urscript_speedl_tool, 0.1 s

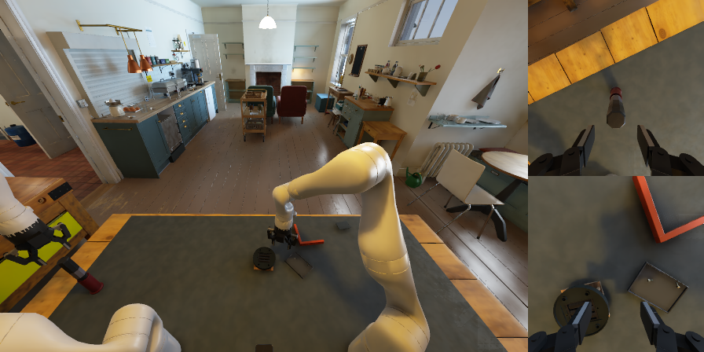R 82 738 494, 0 100 -2, 95 0 -31, 64. L -729 568 346, 0 100 0, 43 0 91, 57. Camera 843, 0 58 82, 100 0 0

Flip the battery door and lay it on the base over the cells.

speedl(in_tool([0.173, 0.148, 0.008, 0.01, -0.01, 0.60]), a=5) # right
rq_move(64) # right
speedl(in_tool([0.000, 0.000, 0.000, 0.00, 0.00, 0.00]), a=5) # left
rq_move(86) # left
